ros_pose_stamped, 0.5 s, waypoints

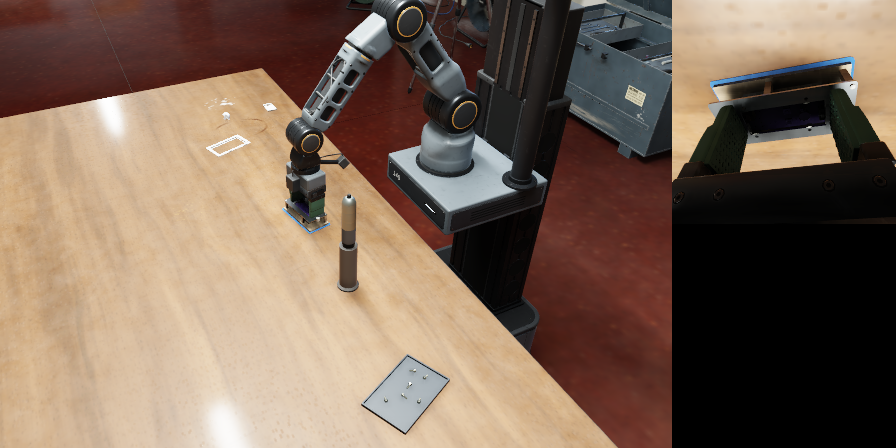R 476 10 41, 0 0 -100, -18 98 0, 74. Base. Camera 944 1159 934, -34 -71 -61, -90 43 0
pose: {position: {x: 0.4755, y: 0.0100, z: 0.0411}, orientation: {x: -0.091, y: 0.996, z: 0.001, w: 0.002}}
gripper: {position: 0.0738}
base: {forward: 0.0000, left: 0.0000, turn_left: 0.000}

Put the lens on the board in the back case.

pose: {position: {x: 0.4757, y: 0.0100, z: 0.1106}, orientation: {x: -0.091, y: 0.996, z: 0.001, w: 0.002}}
